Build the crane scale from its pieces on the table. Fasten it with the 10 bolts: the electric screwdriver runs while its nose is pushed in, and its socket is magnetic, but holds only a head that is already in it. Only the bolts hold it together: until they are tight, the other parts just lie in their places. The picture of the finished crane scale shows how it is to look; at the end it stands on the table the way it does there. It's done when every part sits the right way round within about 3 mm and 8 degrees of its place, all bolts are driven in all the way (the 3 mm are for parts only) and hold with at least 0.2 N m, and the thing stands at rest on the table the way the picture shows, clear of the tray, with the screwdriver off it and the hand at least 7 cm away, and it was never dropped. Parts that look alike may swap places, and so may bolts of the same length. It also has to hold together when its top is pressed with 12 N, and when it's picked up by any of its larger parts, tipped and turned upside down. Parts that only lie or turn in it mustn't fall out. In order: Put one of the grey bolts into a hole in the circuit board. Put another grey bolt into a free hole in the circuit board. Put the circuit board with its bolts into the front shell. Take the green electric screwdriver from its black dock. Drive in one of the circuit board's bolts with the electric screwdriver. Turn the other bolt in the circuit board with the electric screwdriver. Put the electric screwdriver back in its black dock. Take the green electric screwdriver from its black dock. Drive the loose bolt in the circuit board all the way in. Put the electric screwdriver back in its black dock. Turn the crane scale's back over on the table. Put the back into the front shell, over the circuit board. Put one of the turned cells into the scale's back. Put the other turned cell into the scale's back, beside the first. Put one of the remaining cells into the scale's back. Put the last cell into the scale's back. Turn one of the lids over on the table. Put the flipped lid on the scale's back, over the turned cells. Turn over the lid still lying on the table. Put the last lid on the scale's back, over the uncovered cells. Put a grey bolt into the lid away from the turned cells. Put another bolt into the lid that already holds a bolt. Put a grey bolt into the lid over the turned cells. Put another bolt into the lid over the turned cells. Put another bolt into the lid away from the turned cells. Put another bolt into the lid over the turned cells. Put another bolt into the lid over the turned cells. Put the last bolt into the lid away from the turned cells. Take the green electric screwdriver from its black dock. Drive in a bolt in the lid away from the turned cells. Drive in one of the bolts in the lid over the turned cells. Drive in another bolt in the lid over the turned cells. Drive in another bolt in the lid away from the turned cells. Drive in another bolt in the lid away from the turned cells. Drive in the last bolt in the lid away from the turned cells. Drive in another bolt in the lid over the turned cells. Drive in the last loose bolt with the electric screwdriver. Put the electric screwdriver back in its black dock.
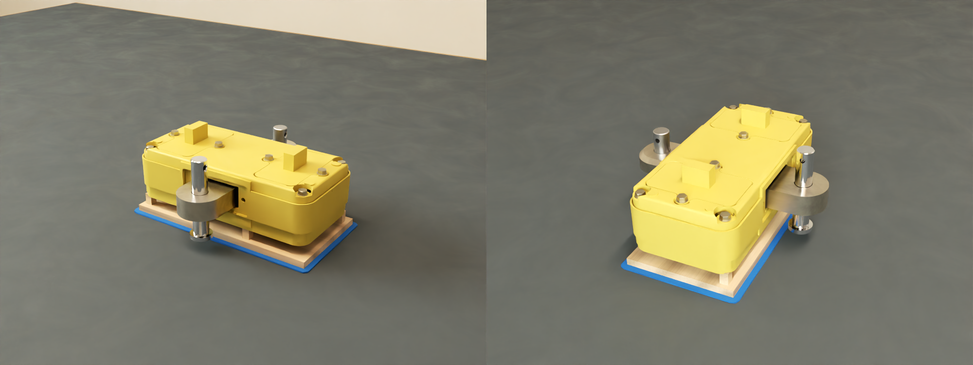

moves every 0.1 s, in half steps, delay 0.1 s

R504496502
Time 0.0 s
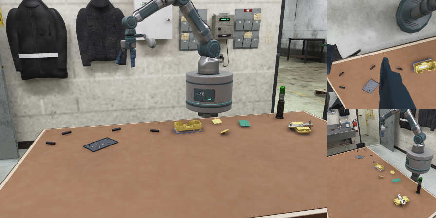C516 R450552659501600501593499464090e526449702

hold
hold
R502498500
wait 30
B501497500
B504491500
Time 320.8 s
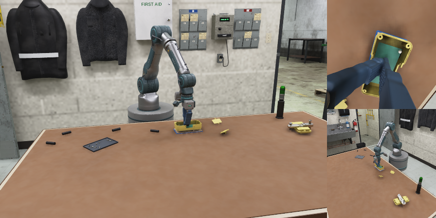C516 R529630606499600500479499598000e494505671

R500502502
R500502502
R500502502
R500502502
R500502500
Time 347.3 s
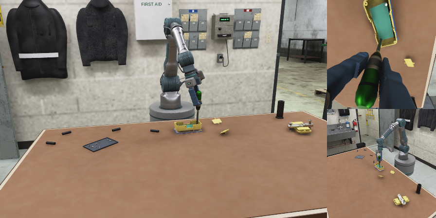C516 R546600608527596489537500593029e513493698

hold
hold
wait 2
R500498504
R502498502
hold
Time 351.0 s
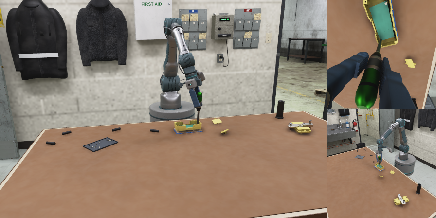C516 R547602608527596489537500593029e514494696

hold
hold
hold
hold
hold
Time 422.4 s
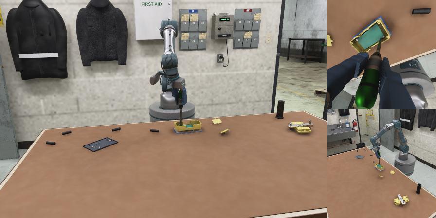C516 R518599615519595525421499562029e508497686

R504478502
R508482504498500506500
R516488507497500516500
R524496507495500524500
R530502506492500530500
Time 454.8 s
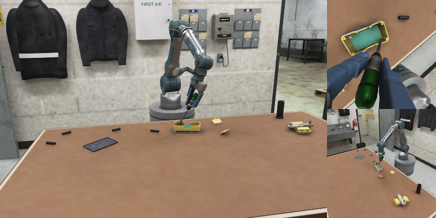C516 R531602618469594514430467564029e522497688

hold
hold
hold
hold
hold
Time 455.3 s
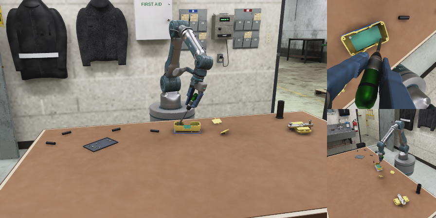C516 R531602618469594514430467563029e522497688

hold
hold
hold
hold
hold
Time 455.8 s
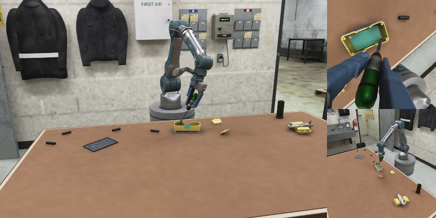C516 R531603618469594514430467563029e522497688

hold
hold
hold
hold
hold
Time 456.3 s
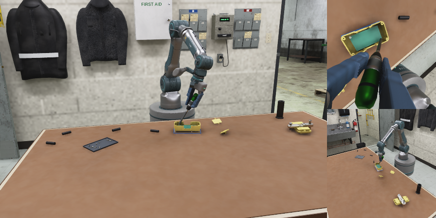C516 R531603618469594514430467563029e522497688

hold
hold
hold
hold
hold
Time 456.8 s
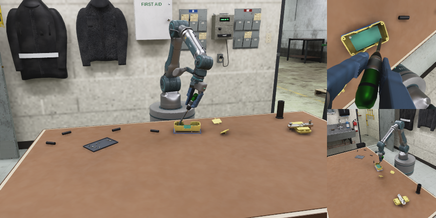C516 R531603618469594514430467563029e522497688

hold
hold
hold
hold
hold
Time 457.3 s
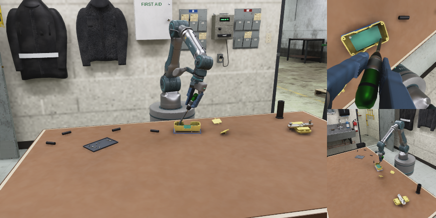C516 R531603618469594514430467563029e522497688

hold
hold
hold
hold
hold
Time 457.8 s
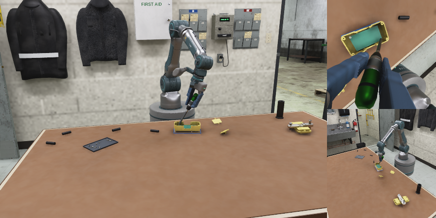C516 R531603618469594514430467563029e522497688

hold
hold
hold
hold
hold
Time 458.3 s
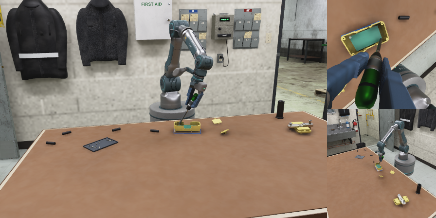C516 R531603618469594514430467563029e522497688

hold
hold
hold
hold
hold
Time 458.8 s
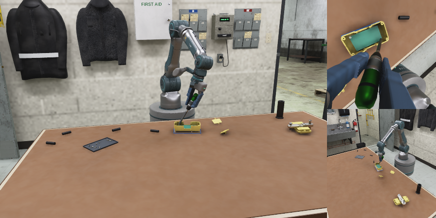C516 R531603618469594514430467563029e522497688

R500496502
hold
R502494502
hold
R500492504
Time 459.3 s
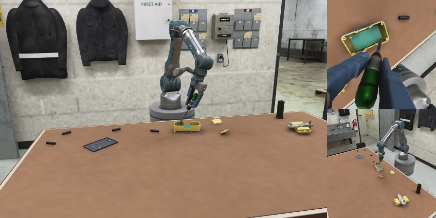C516 R531602618469594514430467563029e522498688

hold
R500492504
hold
R500492502
R500494502
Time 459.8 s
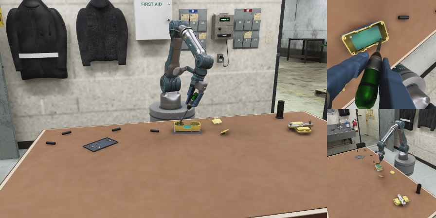C516 R532602618469594514430467563029e522497688

hold
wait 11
R500494502
hold
R502494502
R502494502
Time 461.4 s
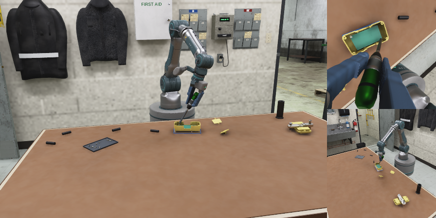C516 R532601618469594514430467563029e522497689

hold
R500494502
hold
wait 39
R500494502
R502490502
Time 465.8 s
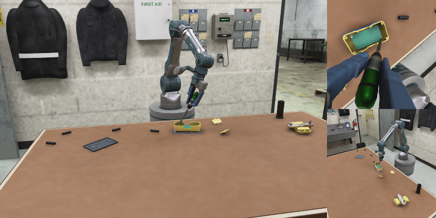C516 R532601618469594514430467563029e522497689

R506486502
R510482503
R510482505
R508484504
R504488504
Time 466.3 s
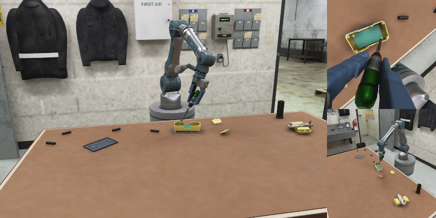C516 R534598618469594514430467564029e522497689

hold
hold
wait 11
R498496502500500498500
R492494504500500494500
R482490501501500488500
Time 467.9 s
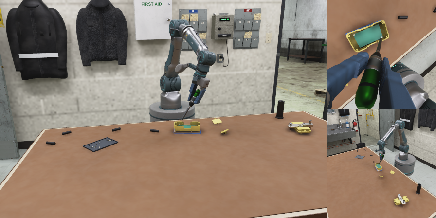C516 R535597618469594514430467563029e522497690

R470486500503500480500
R464484498505500474500
R460484496506500470500
R460482496506500468500
R458484496508500468500
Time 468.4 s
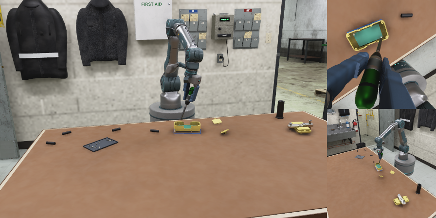C516 R527594618487598518425479562029e516495692

R458484496508500470500
R460486496507500472500
R466486498505500476500
R474490499503502482500
R484492499503500490500
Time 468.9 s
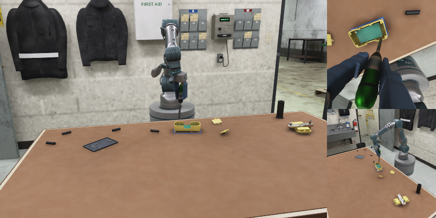C516 R517592616514596524421496562029e508496690

hold
R500496502500500500500
hold
hold
R498496502500500498500
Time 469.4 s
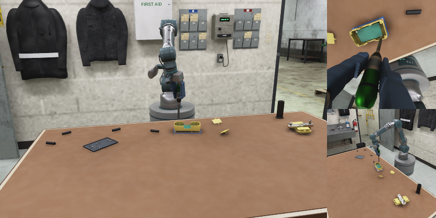C516 R516591616518595525421499562029e507496689

hold
hold
hold
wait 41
R504500500
R510506499
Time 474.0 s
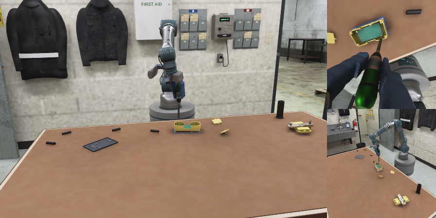C516 R515591616519595525421499562029e507496689

R514512499
R516516499
R512520501
R504520502
R500518502
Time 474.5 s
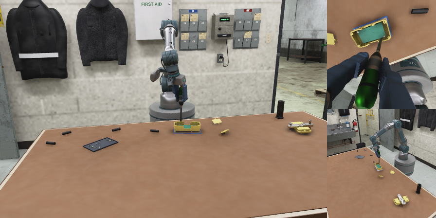C516 R519596615519595525421499562029e508497687

R498516502
R500512502
R498508502
R500504502
R500502502
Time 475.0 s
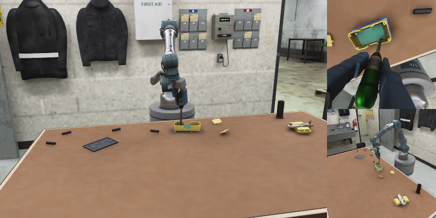C516 R519600615519595525421499562029e508498685

hold
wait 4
R498496502
R496498502
R494498502
R494496502
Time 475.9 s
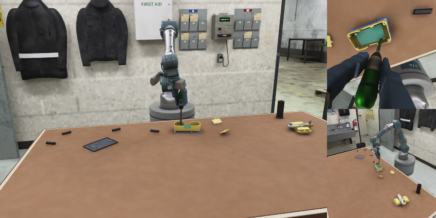C516 R519601615519595525421499562029e508498685

R494494502
R494496504
hold
R496496506
hold
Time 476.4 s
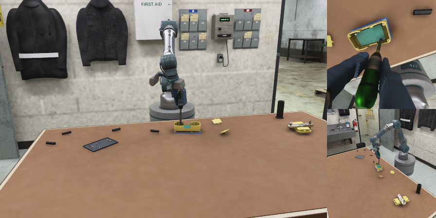C516 R518601615520595524421501562029e507498685

R494494504
R494494502
hold
R496494506
R496494504
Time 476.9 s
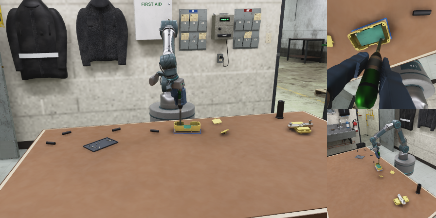C516 R518600615520595524421501562029e507498685

hold
hold
hold
hold
hold
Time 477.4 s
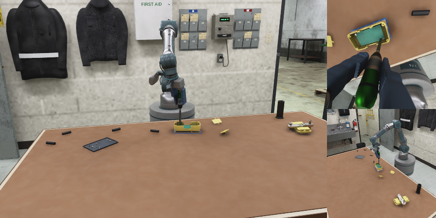C516 R517600615520595524421501562029e507498685

hold
hold
R498498506
hold
hold
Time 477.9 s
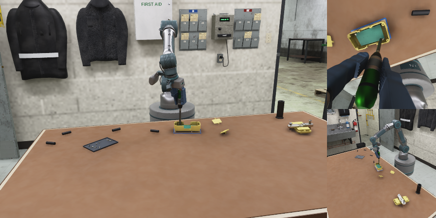C516 R517599615520595524421501562029e507497685

hold
hold
hold
hold
hold
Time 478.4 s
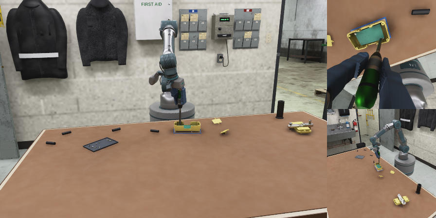C516 R517600615520595525421500562029e507498685

hold
hold
hold
hold
hold
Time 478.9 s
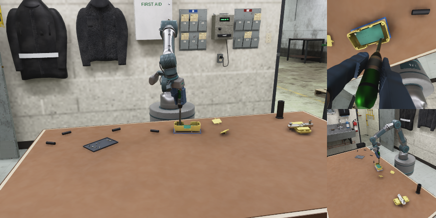C516 R517600615520595525421500562029e507498685

hold
hold
hold
hold
hold
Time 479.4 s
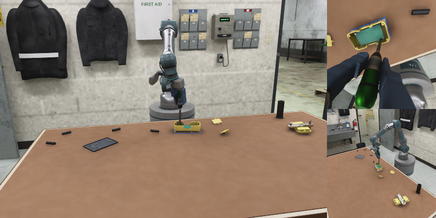C516 R517600615520595525421500562029e507498685

hold
hold
hold
hold
hold
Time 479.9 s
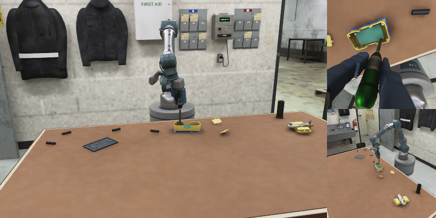C516 R517600615520595525421500562029e507498685

hold
hold
hold
hold
hold
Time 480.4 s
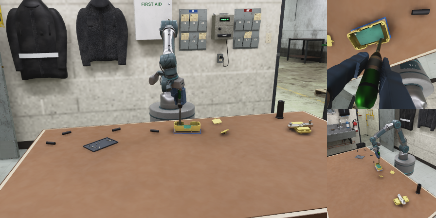C516 R517600615520595525421500562029e507498685

hold
hold
hold
hold
hold
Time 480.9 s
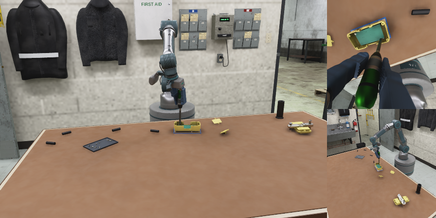C516 R517600615520595525421500562029e507498685

hold
hold
hold
hold
hold
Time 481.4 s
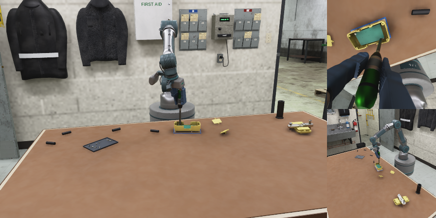C516 R517600615520595525421500562029e507498685

hold
hold
hold
hold
hold
R498496502
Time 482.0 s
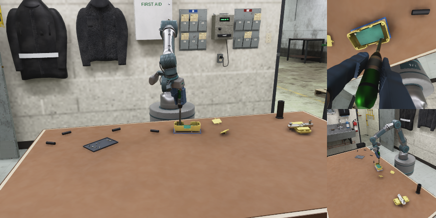C516 R517600615520595525421500562029e507498685

R500494502
R504488502
R506480502
R504470500
R500468500
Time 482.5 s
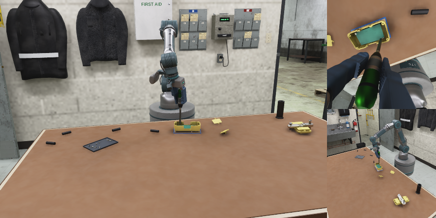C516 R518598615519595525421499562029e507497686

R498470502
R498478504
hold
hold
hold
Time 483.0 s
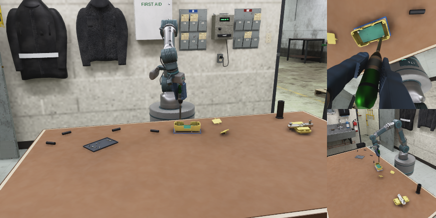C516 R518592615519595525421500562029e507496688

hold
hold
R500494502
R504484502
R512474505
R528466509498502502500
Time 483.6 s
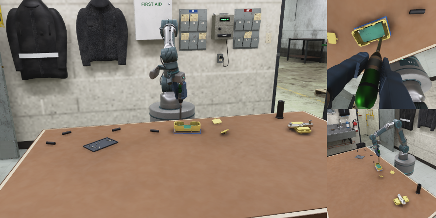C516 R518592615519595525421499562029e508496688

R545466516498504502500
R569470524498508502500
R585478528498510502500
R591482531498510504500
R591486531496510504500
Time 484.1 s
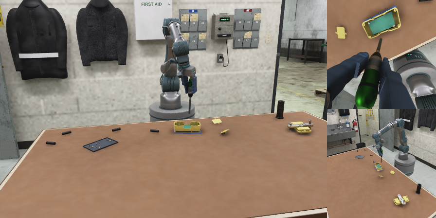C516 R535585620517596522425498566029e511494695

R593486529496510502500
R595488529498510502500
R599488529498510502500
R601488531498510502500
R601488531496510500500
